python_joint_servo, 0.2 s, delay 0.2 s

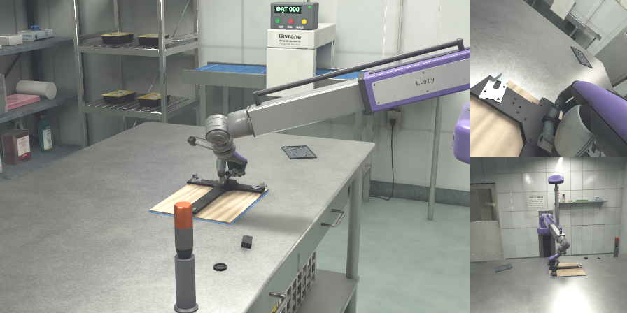R joints -12 74 281 -37 -82 114, 793 35 16, 8 0 -100, -5 -100 0, 0, tips 18 38 104, 19 56 103, 7 33 74, -8 30 67, -17 31 60. Torso joints 684. Base. Camera 56 1738 652, 37 -89 -28, -92 -38 -1
arm.servo_j([-0.203, 1.293, 0.281, -0.645, -1.431, 1.986])
arm.gripper.move(0.000)
arm.move_thumb(0.018, 0.038, 0.104)
arm.move_index(0.019, 0.056, 0.103)
arm.move_middle(0.007, 0.033, 0.074)
arm.move_ring(-0.008, 0.030, 0.067)
arm.move_little(-0.017, 0.031, 0.060)
torso.move(0.684)
base.move(0.000, 0.000, 0.000)

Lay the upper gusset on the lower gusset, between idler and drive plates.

arm.servo_j([-0.203, 1.288, 0.280, -0.645, -1.429, 1.988])
arm.move_thumb(0.018, 0.035, 0.104)
arm.move_index(0.019, 0.057, 0.103)
arm.move_middle(0.006, 0.032, 0.075)
